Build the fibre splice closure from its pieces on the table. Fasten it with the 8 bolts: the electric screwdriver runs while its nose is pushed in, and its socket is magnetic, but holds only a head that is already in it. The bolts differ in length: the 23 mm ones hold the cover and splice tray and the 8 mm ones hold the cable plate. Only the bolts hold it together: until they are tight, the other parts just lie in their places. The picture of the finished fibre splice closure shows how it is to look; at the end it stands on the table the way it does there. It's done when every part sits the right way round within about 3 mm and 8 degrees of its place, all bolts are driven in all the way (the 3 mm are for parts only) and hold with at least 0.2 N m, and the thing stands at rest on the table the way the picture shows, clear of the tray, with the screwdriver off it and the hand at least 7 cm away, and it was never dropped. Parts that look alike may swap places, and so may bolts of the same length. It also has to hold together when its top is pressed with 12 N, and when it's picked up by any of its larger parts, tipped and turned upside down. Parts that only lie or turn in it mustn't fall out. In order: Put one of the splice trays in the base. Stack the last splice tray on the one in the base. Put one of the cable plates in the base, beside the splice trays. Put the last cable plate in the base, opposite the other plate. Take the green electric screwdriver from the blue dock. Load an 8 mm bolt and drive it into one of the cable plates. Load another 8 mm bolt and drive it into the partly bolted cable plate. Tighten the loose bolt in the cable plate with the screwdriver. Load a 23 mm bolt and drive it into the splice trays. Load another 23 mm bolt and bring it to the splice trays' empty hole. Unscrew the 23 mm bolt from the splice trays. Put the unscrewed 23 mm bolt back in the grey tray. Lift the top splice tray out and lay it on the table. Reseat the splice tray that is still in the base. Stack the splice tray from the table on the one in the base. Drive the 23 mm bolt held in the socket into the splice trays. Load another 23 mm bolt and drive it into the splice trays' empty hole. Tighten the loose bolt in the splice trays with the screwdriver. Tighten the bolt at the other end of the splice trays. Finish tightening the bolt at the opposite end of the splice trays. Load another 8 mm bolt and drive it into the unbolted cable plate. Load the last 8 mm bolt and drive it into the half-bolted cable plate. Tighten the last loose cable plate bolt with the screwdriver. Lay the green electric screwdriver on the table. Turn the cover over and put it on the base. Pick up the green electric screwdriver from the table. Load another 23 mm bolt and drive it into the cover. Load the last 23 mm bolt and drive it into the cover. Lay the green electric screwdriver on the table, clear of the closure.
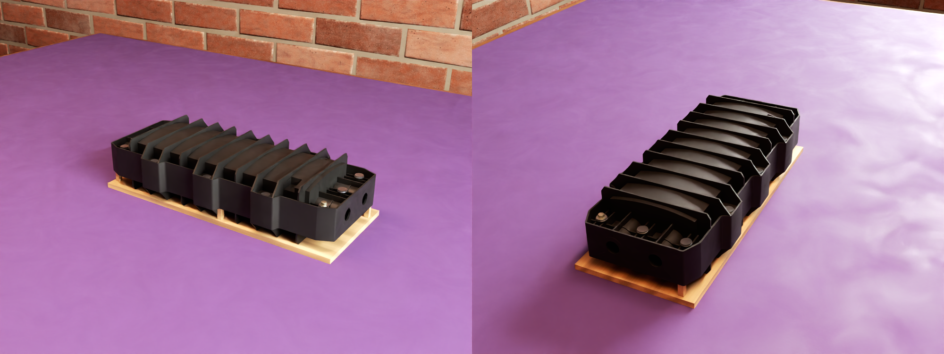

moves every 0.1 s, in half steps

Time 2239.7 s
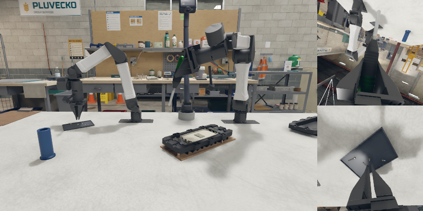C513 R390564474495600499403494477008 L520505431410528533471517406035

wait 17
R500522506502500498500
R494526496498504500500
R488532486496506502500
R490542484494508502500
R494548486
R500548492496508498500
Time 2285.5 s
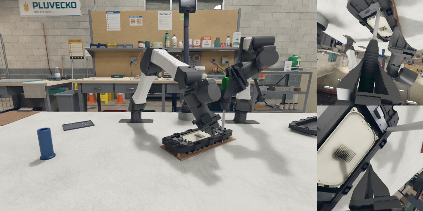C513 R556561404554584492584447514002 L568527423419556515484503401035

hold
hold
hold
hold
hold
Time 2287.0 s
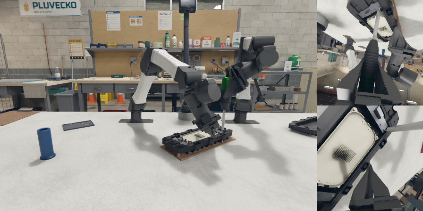C513 R556561404554584492584447514002 L568527423419556515484503401035

hold
hold
hold
hold
hold
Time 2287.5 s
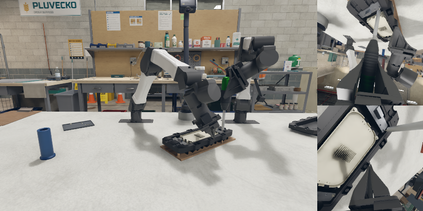C513 R556561404554584492584447514002 L568527423419556515484503401035

hold
hold
hold
hold
hold
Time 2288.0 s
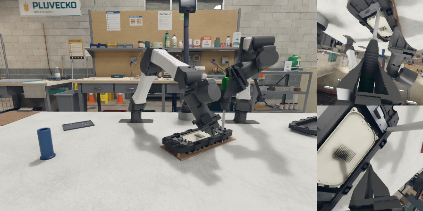C513 R556561404554584492584447514002 L568527423419556515484503401035

hold
hold
hold
hold
hold
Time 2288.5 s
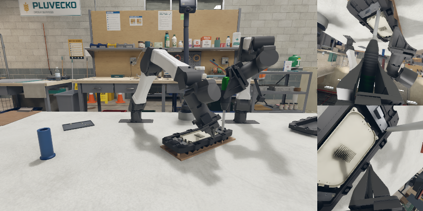C513 R556561404554584492584447514002 L568527423419556515484503401035

hold
hold
L484468498492504516500
L480464500492506520500
L480466498492506518500
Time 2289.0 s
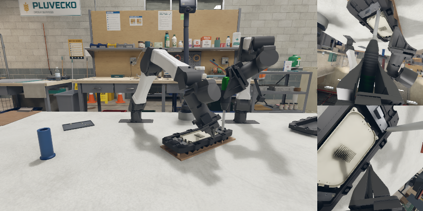C513 R556561404554584492584447514002 L568527423418556515484503401035

L484470498492504514500
L486472498494502512500
hold
hold
hold
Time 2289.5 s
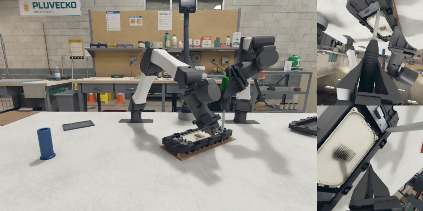C513 R556561404554584492584447514002 L568527423418556515483502401035

hold
hold
hold
hold
hold
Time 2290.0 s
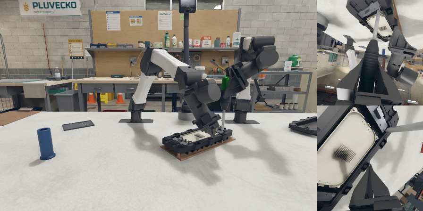C513 R556561404554584492584447514002 L568527423418556515483502401035

hold
hold
hold
hold
hold
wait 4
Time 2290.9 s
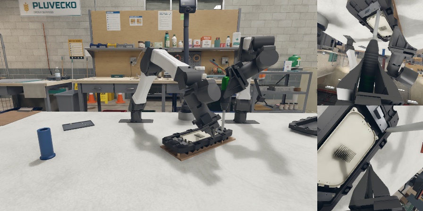C513 R556561404554584492584447514002 L568527423418556515483502401035

hold
hold
hold
hold
hold
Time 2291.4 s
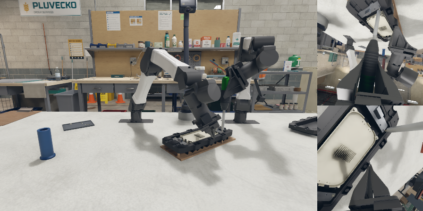C513 R556561404554584492584447514002 L568527423418556515483502401035

hold
hold
hold
hold
hold
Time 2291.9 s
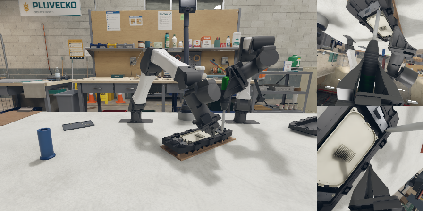C513 R556561404554584492584447514002 L568527423418556515483502401035

hold
hold
hold
hold
hold
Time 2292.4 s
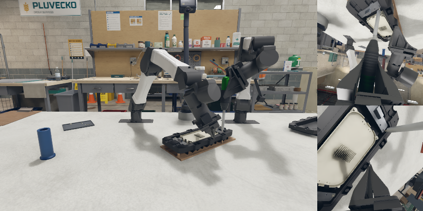C513 R556561404554584492584447514002 L568527423418556515483502401035

hold
hold
hold
hold
hold
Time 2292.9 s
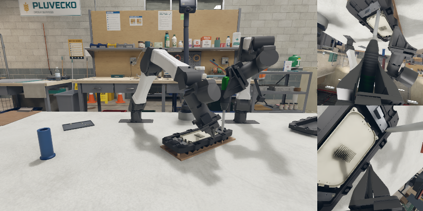C513 R556561404554584492583447514002 L568527423418556515483502401035

hold
hold
hold
hold
L488476496496502512500
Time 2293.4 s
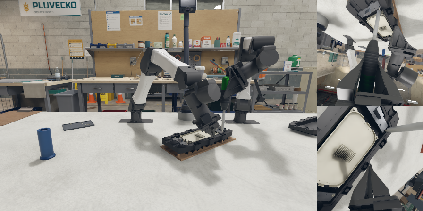C513 R556561404554584492583447514002 L568527423418556515483502401035

L486486494500502510500
L484494492504502510500
L484498492
L486500490506500508500
L488500492504500506500
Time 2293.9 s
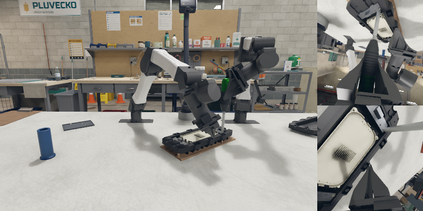C513 R556561404554584492583447514002 L568528423419556516483505402035

L492500494504500506500
L492502494504500504500
L492504494
hold
hold
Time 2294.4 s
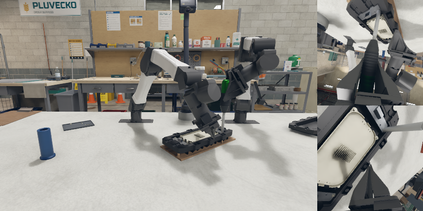C513 R556561404554584492583447514002 L568530422419556517484506402035

hold
hold
hold
hold
hold
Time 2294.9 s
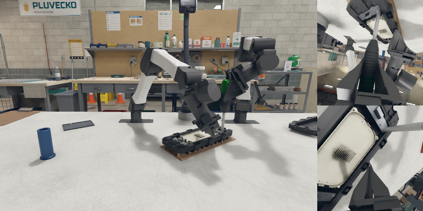C513 R556561404554584492583447514002 L568530422419556517484506402035

hold
hold
hold
hold
hold
